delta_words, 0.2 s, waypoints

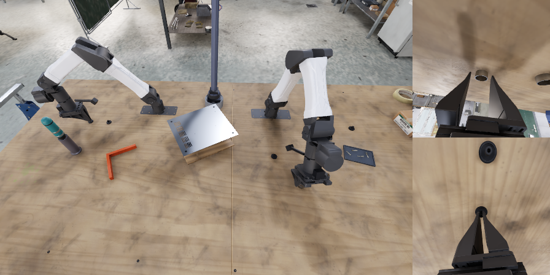R -640 699 699, 2 100 -3, 21 -3 -98, 7. L 345 703 324, 4 88 -47, 100 1 9, 42. Camera 719, -3 78 62, 100 4 0

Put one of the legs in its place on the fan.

R right 1 up 1 near 1 tipaway 0 close 5 L tipaway 0 close 19
